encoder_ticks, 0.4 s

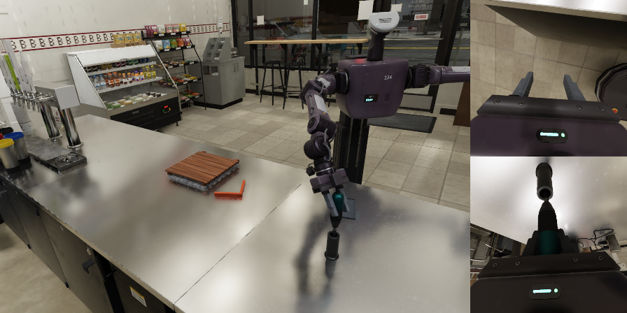R joints 96 33 -126 32 -35 38 90, 770 -403 195, 52 24 -82, -41 91 0, 36. L joints 102 70 -117 102 -60 -13 -96, 522 389 114, 32 9 -94, -53 -81 -26, 60. Torso joints 708. Base. Camera 1523 -732 751, -91 2 -42, 4 100 -6
3146,2428,613,2413,1652,2477,3075,36,3209,2849,716,3209,1367,1897,955,60,708,0,0,2048

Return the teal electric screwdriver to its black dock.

3092,2417,629,2382,1684,2471,3073,26,3209,2850,716,3210,1367,1897,955,60,709,0,0,2048
